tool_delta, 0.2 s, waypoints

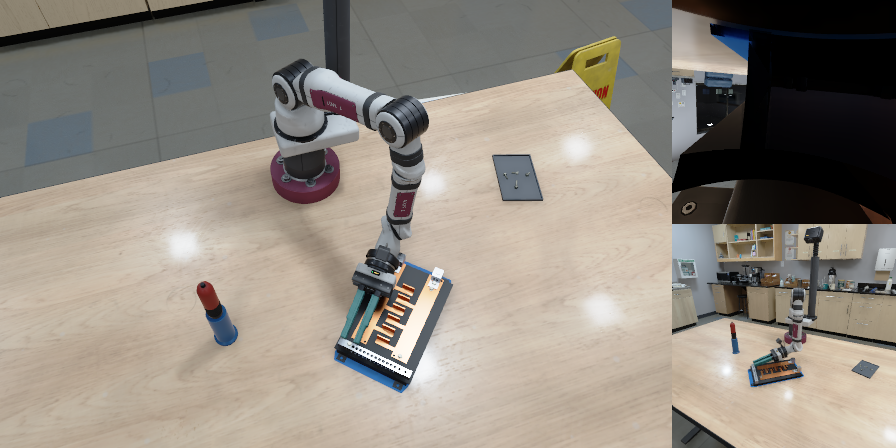R 12 928 406, -40 23 -89, 91 1 -41, 15. Camera 972, -2 81 59, 100 2 0

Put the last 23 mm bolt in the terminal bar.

R492493485510501497500
